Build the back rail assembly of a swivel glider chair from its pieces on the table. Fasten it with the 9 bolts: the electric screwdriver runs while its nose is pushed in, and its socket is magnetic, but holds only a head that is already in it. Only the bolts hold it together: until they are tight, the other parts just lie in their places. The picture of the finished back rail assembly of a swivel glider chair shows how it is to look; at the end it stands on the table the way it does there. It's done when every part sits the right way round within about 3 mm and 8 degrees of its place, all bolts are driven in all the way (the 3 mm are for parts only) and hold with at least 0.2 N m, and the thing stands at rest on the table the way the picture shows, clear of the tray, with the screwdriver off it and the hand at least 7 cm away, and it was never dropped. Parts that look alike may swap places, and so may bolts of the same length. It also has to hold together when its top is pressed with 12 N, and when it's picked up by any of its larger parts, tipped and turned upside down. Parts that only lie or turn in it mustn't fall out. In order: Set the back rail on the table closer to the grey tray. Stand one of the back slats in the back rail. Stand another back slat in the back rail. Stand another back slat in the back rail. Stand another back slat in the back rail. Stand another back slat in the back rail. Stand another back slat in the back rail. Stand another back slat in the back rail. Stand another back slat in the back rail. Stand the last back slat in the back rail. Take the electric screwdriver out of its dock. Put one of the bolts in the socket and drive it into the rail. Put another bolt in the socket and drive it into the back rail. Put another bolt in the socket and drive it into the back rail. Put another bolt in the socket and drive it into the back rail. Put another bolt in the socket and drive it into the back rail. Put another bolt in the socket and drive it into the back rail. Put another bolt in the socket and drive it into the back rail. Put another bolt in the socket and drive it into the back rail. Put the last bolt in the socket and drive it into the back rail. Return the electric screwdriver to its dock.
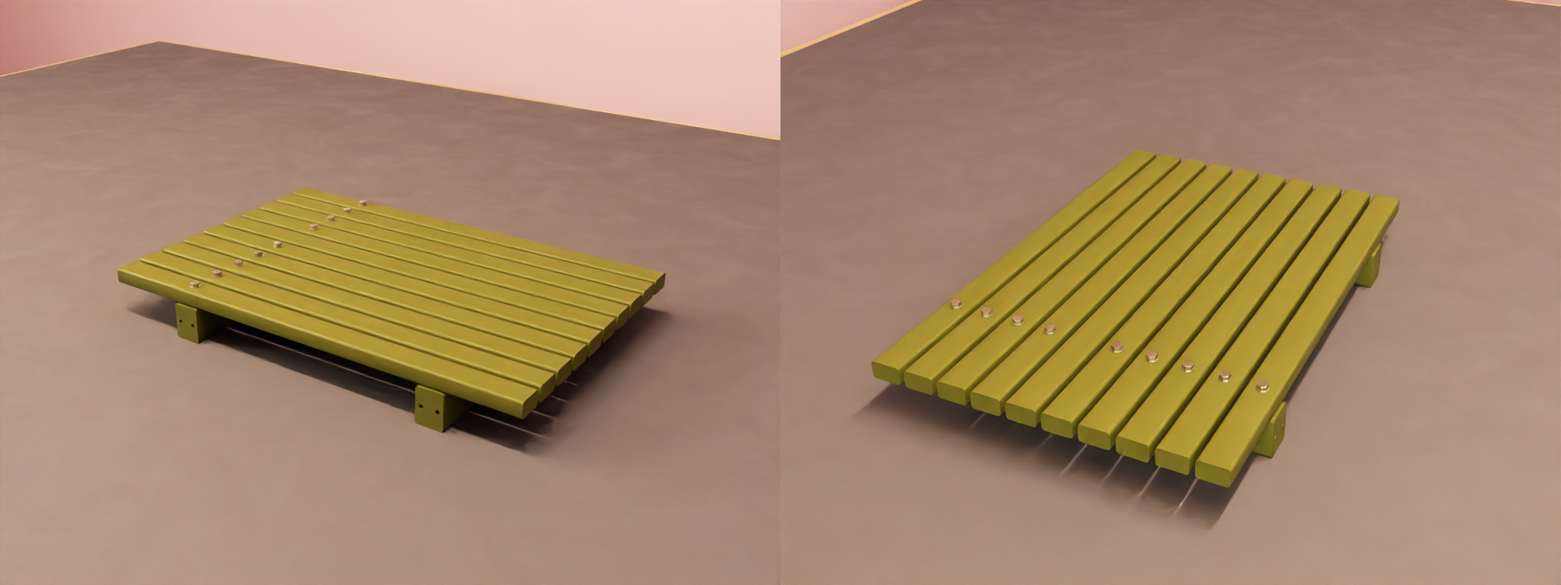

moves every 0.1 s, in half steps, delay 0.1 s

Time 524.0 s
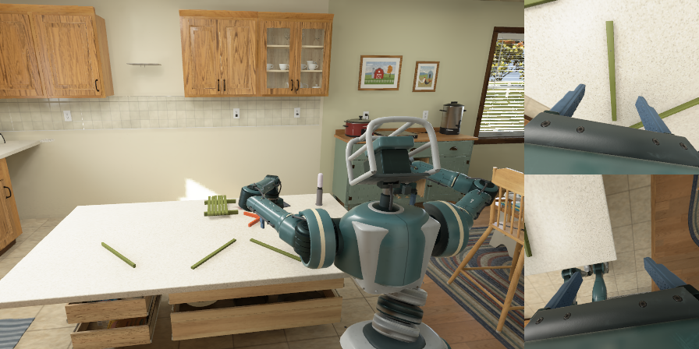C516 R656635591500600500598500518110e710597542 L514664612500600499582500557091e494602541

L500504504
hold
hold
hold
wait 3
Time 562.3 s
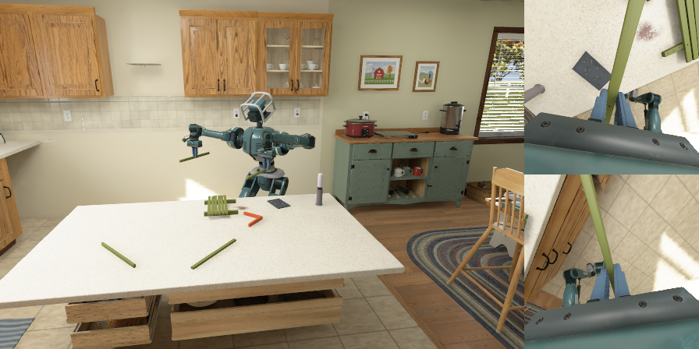C516 R380636838500600500414500551010e368598911 L513635761500600500414500551017e582595787

B513482553
B515480562
B516478570
B517477574
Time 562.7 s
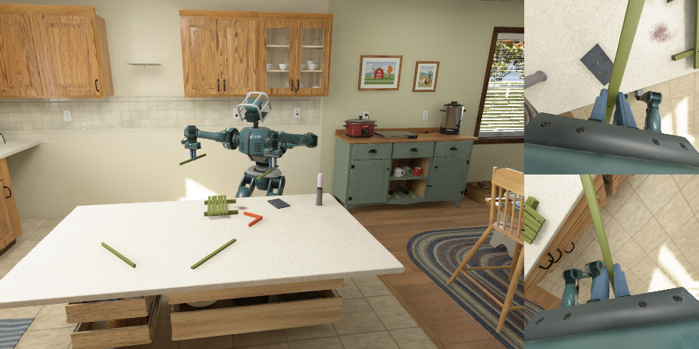C516 R380636820500600500407500538010e357598886 L524635763500600500407500537017e589595801

B519475578
B519475579
B519475578
B518476576
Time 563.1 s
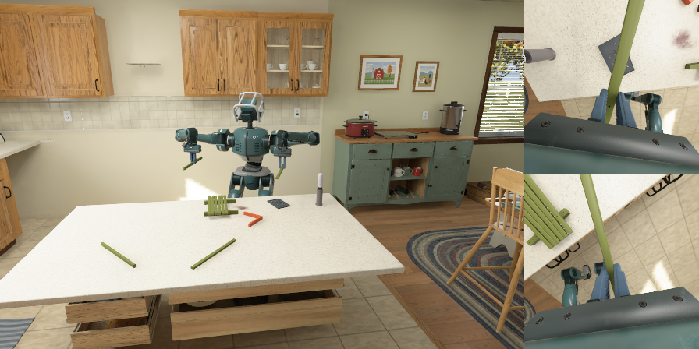C516 R387636792500600500401500516010e349598851 L540635770500600500401500515017e595595822

B517478571
B515480565
B513482556
B511485547
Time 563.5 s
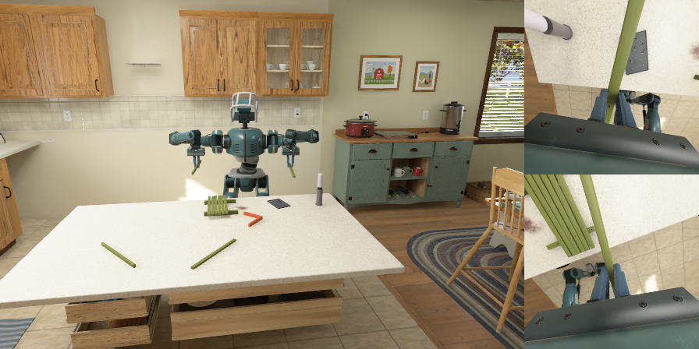C516 R399636770500600500400500495010e349598821 L553635779500600500400500495017e596595840

B509488536
B506492524
B502496512
hold
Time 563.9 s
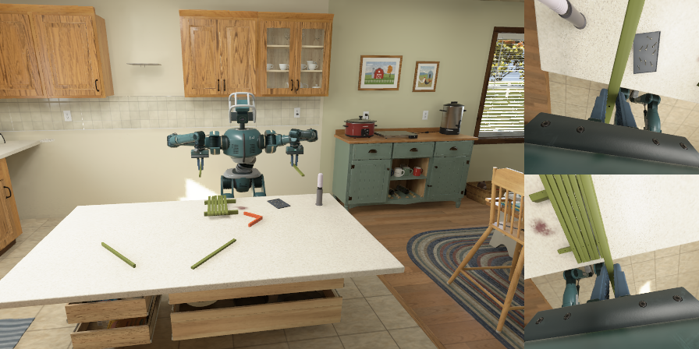C516 R405636760500600500401500486010e351598809 L558635783500600500401500485017e595595847

hold
hold
hold
hold
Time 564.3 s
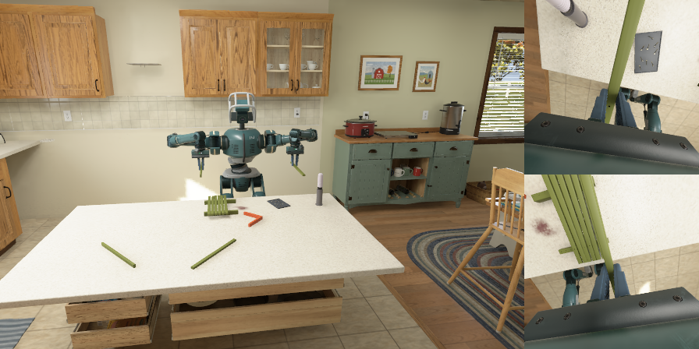C516 R405636760500600500401500485010e351598809 L558635784500600500401500485017e595595848

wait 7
L496500500
L482504495
L465512490
L442520485
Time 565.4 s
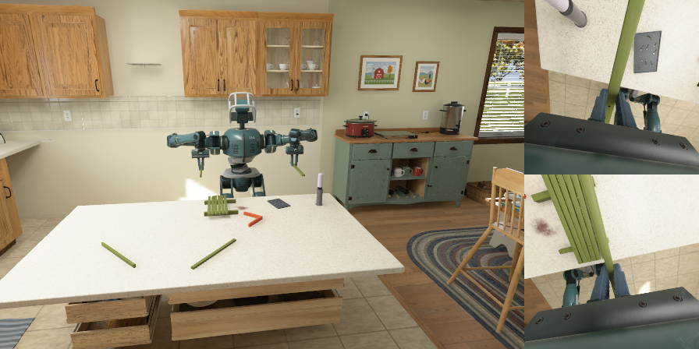C516 R405636760500600500401500485010e351598809 L556636783500600500401500485017e594594845

L421526481500502500500
L409530480
L407534479e461492439
L402536479498502501500
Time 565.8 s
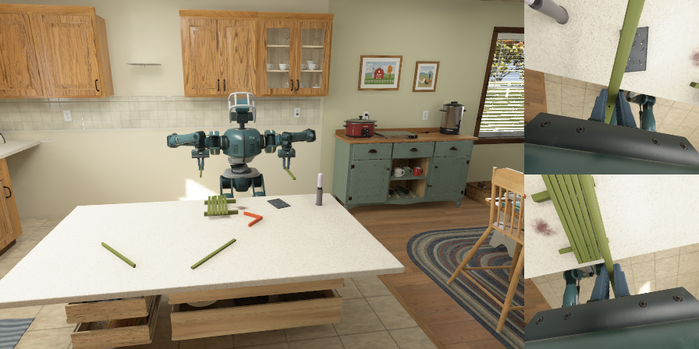C516 R405636760500600500401500485010e351598809 L539642779500600501401500486017e587593833

L400534478
L397534477
L398534474500502500500e433500431
L399534476
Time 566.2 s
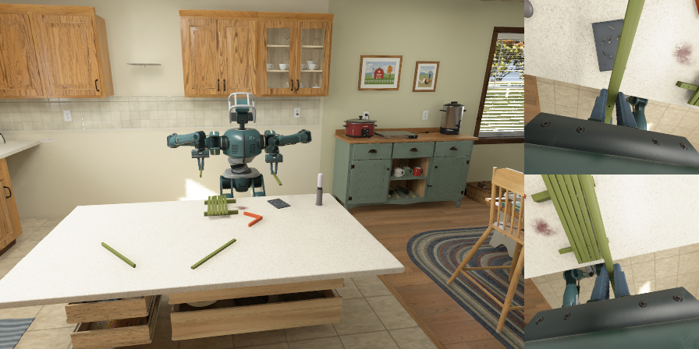C516 R405636760500600500401500485010e351599809 L518649774501600501401501487017e574593818

L401532477498502501500
L405534475
L408534476
L404534478500502500500e418512456
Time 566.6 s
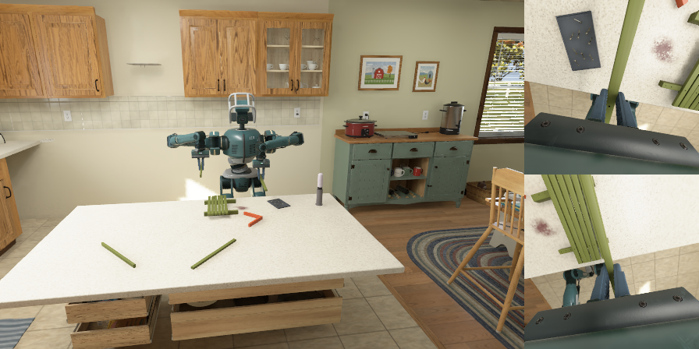C516 R405636760500600500401500485010e351599809 L497657769501600500401501488017e558596806

L403534481
L405532480498502501500
L404534478
L405532475498502501500
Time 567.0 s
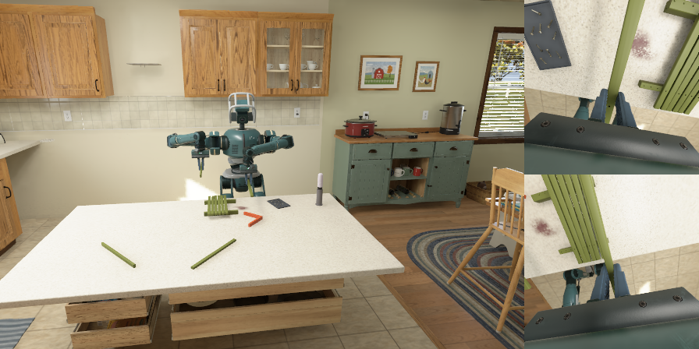C516 R405636760500600500401500485010e351598809 L476664765501600501401501489017e539600799

L405534475
L409538478498502501500
L419546482
L448552488
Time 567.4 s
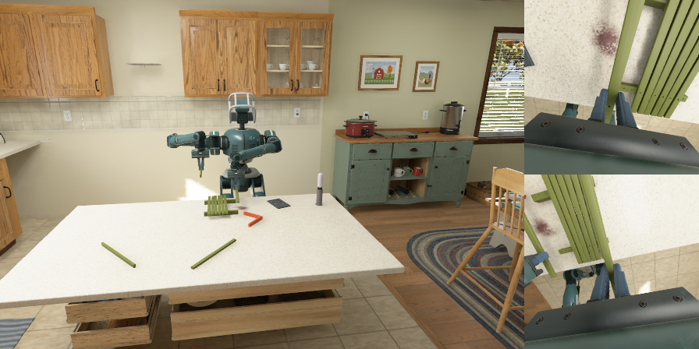C516 R405636760500600500401500485010e351598809 L456672760501600501400501490017e518607797

L476550496
L494540496
L499526498
L500512500
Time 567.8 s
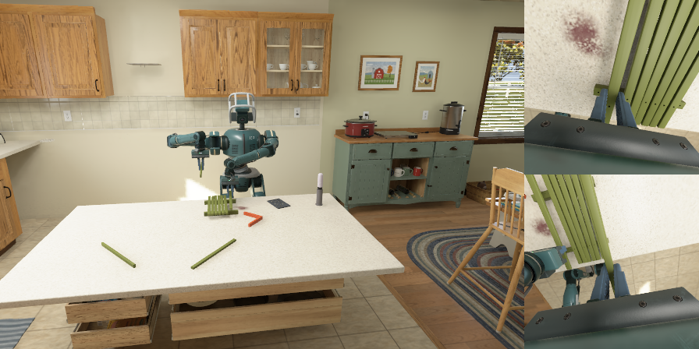C516 R405636760500600500401500485010e351598809 L451682759500600500400501490017e514612797

hold
hold
hold
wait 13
L498504496500502500500
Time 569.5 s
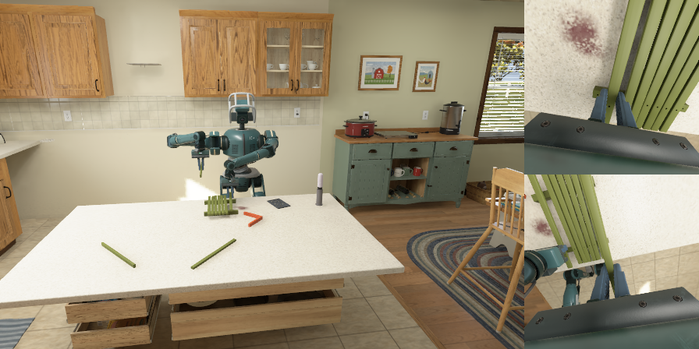C516 R405636760500600500401500485010e351598809 L451682759500600500400500491017e514613797

L495512494
L493516494503502501500
L494514496
L496512500
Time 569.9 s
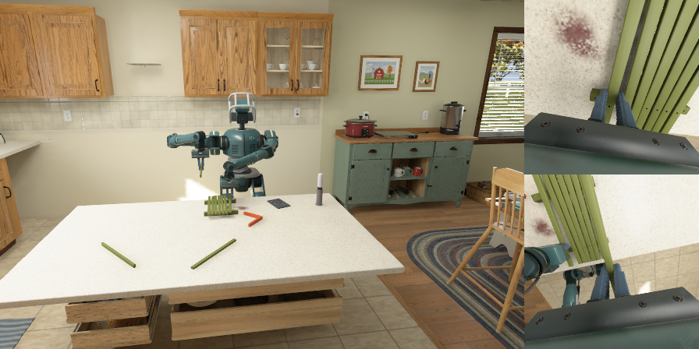C516 R405636760500600500401500485010e351598809 L450685758500600502400500492017e512615797

L498510501
L500508500497500499500
L502506499
L502506499
